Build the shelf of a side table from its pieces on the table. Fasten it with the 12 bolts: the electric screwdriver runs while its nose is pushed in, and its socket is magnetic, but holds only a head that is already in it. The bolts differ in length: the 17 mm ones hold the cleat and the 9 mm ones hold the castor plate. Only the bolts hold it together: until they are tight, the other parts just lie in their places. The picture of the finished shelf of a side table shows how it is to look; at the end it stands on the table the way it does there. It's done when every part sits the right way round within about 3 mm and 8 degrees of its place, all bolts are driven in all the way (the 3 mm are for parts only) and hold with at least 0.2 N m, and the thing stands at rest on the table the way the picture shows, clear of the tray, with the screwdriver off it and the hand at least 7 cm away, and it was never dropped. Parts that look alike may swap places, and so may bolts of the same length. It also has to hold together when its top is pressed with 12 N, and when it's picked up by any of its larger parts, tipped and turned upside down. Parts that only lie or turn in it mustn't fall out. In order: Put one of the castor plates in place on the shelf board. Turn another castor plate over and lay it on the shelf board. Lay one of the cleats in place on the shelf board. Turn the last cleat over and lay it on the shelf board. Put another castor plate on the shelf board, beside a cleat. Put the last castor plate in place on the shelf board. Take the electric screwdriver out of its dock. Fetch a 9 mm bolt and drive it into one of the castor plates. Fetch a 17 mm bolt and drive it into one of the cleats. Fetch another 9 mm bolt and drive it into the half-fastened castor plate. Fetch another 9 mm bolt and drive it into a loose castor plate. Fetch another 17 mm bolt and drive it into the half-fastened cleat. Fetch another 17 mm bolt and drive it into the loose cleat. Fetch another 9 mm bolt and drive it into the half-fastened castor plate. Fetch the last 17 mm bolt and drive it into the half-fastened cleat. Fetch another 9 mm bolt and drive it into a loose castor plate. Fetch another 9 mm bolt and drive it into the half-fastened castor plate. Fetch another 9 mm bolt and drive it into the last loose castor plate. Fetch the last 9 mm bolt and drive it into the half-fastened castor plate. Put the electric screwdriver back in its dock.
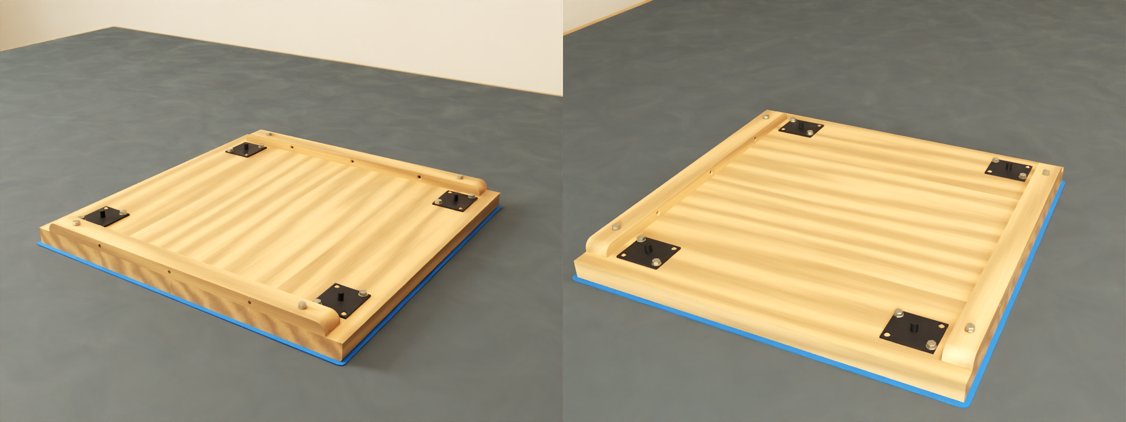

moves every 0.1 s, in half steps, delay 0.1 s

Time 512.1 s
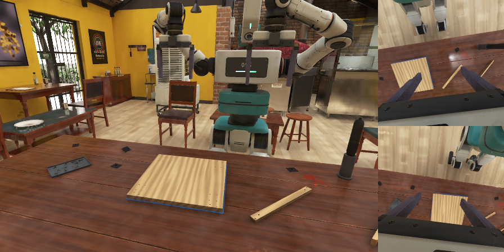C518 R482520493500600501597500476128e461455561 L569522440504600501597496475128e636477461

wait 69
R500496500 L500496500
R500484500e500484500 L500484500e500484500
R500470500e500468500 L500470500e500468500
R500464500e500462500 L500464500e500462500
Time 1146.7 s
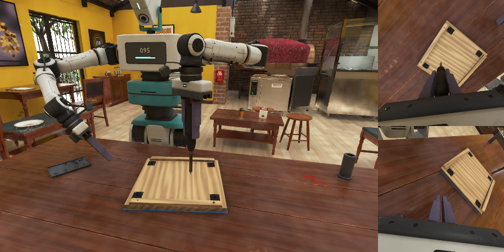C518 R419593442558581506555466423007e339511491 L498559407497600503436496577030e557497452

R392502511477466551500 L565516442500528500500
R388504512479464553500 L558518449498524500500
R391508514483466552500 L548520461498520498500
R404512511488470545500 L530522474498514498500
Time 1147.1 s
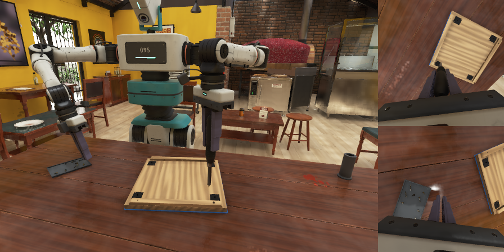C518 R394595445522597499583480447007e335497493 L513563395498600503452496588030e557497453

R426516507492476536500 L514522485500508498500
R450522505496484525500e508490490 L505518493
R472524501499492514500 L500512498
R488520500499496506500
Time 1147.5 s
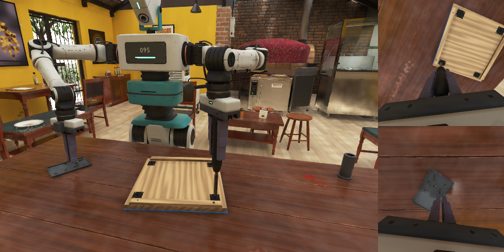C518 R379600446499600495592499462007e335492493 L516568392499600503457497590030e557499452

R498514502
hold
R500502500
hold
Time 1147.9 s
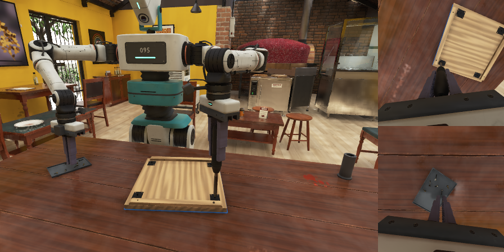C518 R378602447498600495593500463007e336493492 L516568392499600503457497590030e557499452

hold
hold
hold
hold
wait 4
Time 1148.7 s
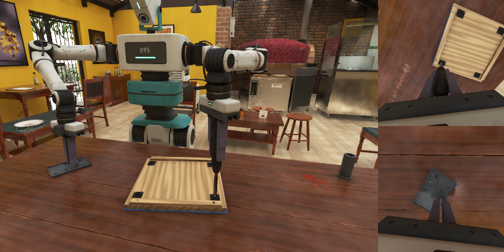C518 R378602447498600495593500463007e336493492 L516568392499600503457497590030e557499452

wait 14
R500502502 L500500498
R501506508 L497502494
R504512511 L493504493
R504518509 L489504494
R503518508 L489504496
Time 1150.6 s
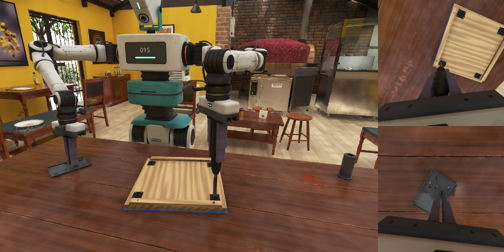C518 R378604448498600495593500463007e335494493 L515569391499600503457497590030e556500451

R501514504 L495506497
R500512500 L497504496
R500510500 L500504498
R500508500 L500504500
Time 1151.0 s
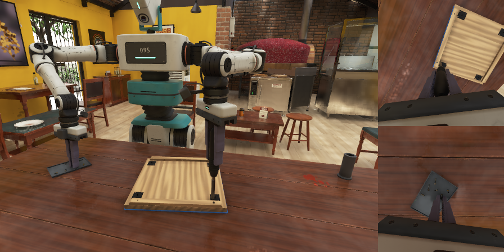C518 R379607449498600495593500463007e336496492 L514571390499600503457497590030e554500450

R500504500500500500493
L500506500
L500508500500500502500
hold
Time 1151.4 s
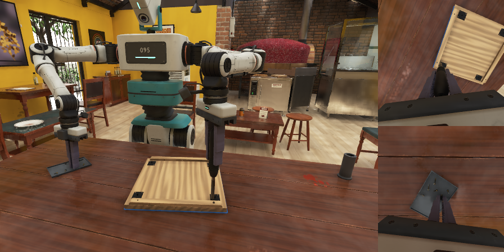C518 R379608449498600495593500463007e336496492 L514571390499600503457497590030e554500450

hold
hold
hold
hold
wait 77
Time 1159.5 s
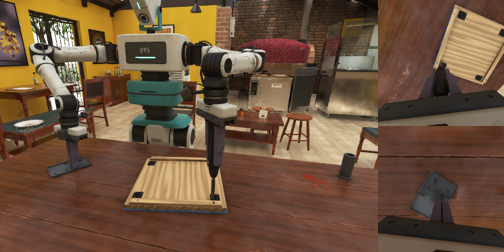C518 R379608449498600494593500463001e336496492 L514571390499600503457497590030e554501451

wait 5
R500498500 L498504500
R500492500 L498500500
R504480499500502498500 L502500500
R514468499501506494500 L504502499
R532460496503512483500 L504498501
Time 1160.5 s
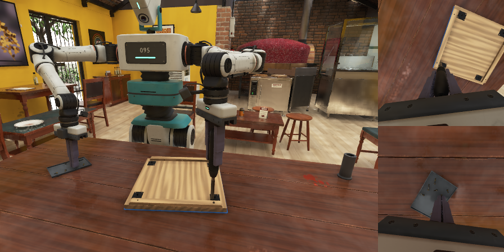C518 R379606449498600494593499462001e335495493 L514571390499600503457497590030e554501451

R552456495508518474500 L503498506
R569456490510524466500 L501498506500500498500
R585456487513528457500 L497498505
R593456485516530452500 L496498501
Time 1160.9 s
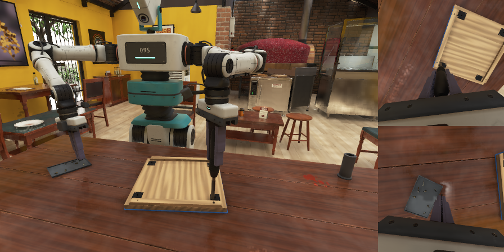C518 R390596447516599498585485450001e334494494 L514571391498600502457497590030e556501451

R595456485520532452500e505524495 L495498497
R597462487522530453500 L499498494
R597472487524528455500 L501498494
R597484485528528454500 L502500498
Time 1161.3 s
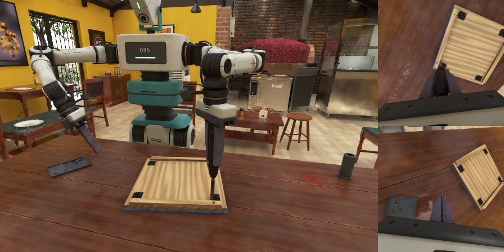C518 R412585444550587505562468428001e335500493 L513571390499600503457497590030e554501451

R598494482530526454500 L504500501
R599504486533522456500 L503500504
R596514493535520455500 L501498504
R594518493535518457500
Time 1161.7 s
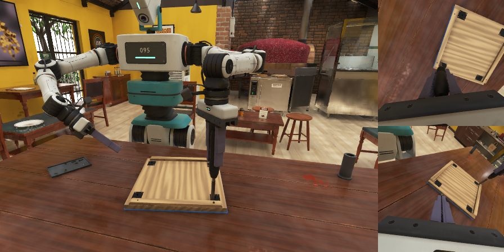C518 R434582439577562511536471411001e343515489 L514571390498600503457497590030e555501451

R595520487537516459500 L498498500
R591518486534512463500e592570481
R581516489529510470500 L500500498
R564510495521506480500
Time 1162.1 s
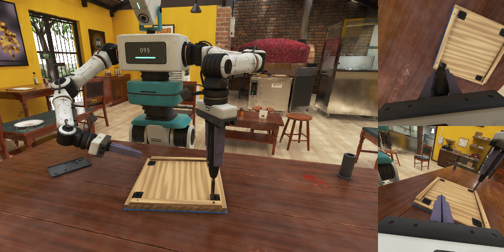C518 R454585436594531515518490402001e361533485 L514572390499600503457497590030e555501451

R549504501514504487500
R531502503507502493500
R519500503
R511500502
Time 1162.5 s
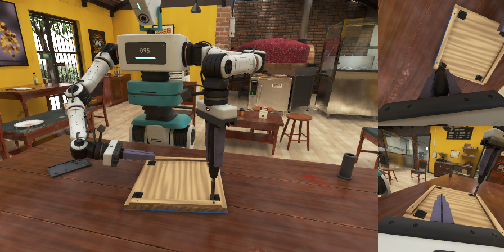C518 R465586435597518514515500401001e373540484 L514572390499600503457497590030e554501451

hold
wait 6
L500500500
L500502500
L500504498
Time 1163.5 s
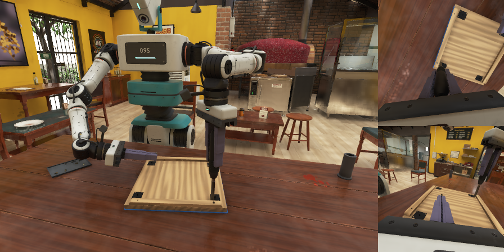C518 R467586435597518514515500401001e374540484 L514572390499600503457497590030e554501451

hold
L502504498
hold
L504502499
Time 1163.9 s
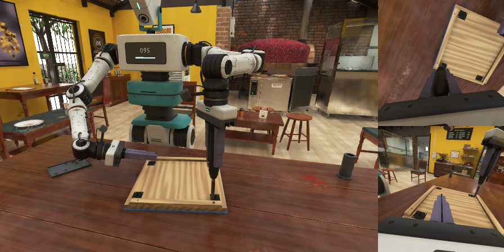C518 R466586435597518514515500401001e374540484 L514572390499600503457496590030e554501450

L502502502
L503504504
L499504504
L498504502
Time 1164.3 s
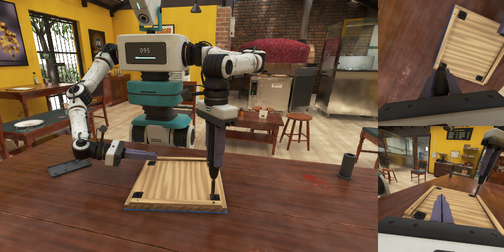C518 R467586435597518514515500401001e374540484 L514572390498600502457497590030e555501451

L496504501
L498504498
L499504496
L502506498
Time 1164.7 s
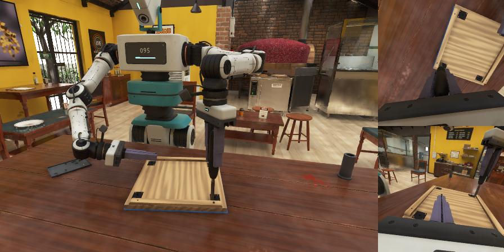C518 R467586435597518514515500401001e374540484 L513572390499600503457497590030e554501450

L500508500
L500512502
L502514502
L502516500
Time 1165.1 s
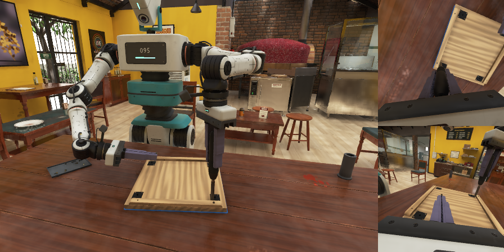C518 R467586435597518514515500401001e374540484 L513573390499600503457497590030e554501450

L502516498
hold
hold
hold
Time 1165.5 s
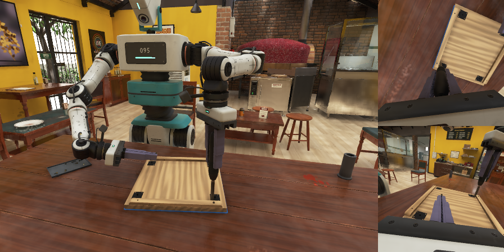C518 R466585435597518514515499401001e374540484 L513573390499600503457496590030e554502450

hold
hold
L500514500
hold
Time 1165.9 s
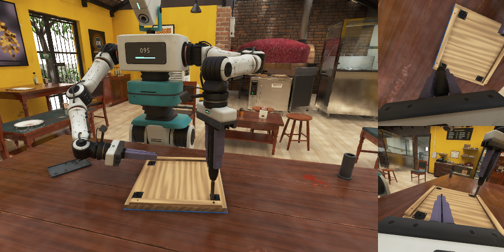C518 R467586435597518514515499401001e374540484 L513573390499600503457496590030e554502450

L502514498
hold
hold
hold
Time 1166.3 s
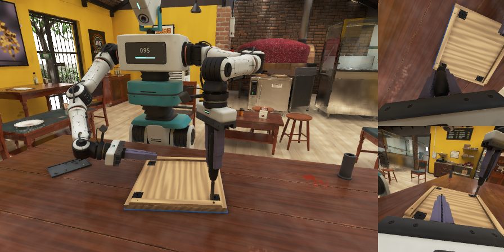C518 R467585435597518514515499401001e374540484 L513573390499600504457496590030e554502450

L502514500
hold
hold
hold
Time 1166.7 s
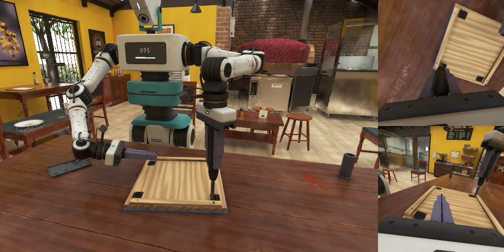C518 R466585435597518514515499401001e374540484 L513574390499600503457496590030e554502450

hold
hold
hold
hold
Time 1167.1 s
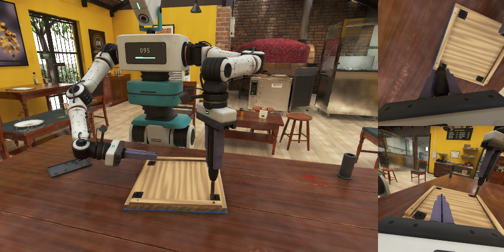C518 R466585435597518514515499401001e374540484 L513574390499600503457496590030e554502450

hold
hold
hold
L502512500
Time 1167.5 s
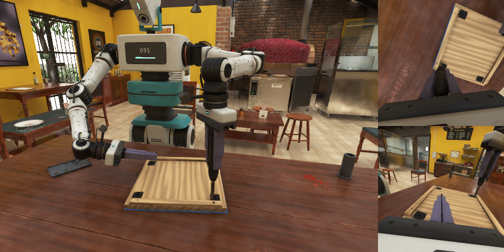C518 R466585435597518514515499401001e374540484 L513574390499600503457496590030e554502450

hold
hold
hold
L502514500
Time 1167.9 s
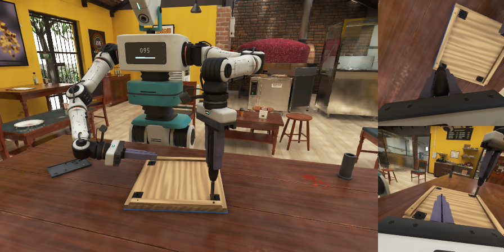C518 R466585435597518514515499401001e374540484 L513574390499600503457497590030e554502450

hold
hold
hold
hold
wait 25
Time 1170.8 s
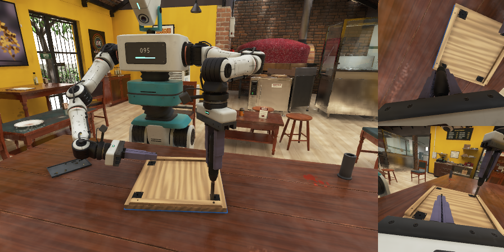C518 R466585435597518514515499401001e374540484 L513574390499600503457497590030e554502450

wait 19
L502510500
L502502500
L500488502
L495476505
L482464515
L466452528
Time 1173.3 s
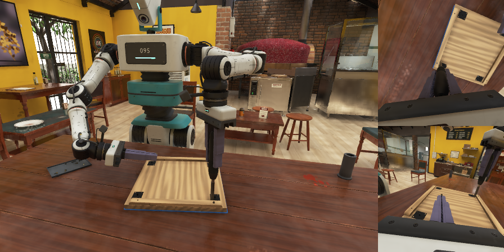C518 R467586435597518514515500401001e374540484 L513572391499600502457497590030e555501451

L453458541
L442466551
L436470560
L432470565
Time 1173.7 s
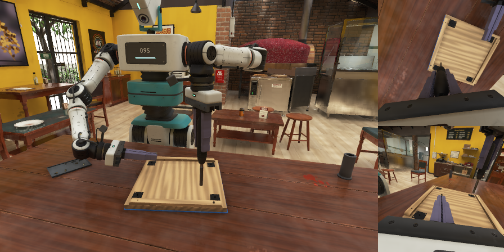C518 R467586435597518514515500401001e374540484 L503563399499600502457497590030e555499451

L434470565e488486492
L436470564
L436470564
L436470562
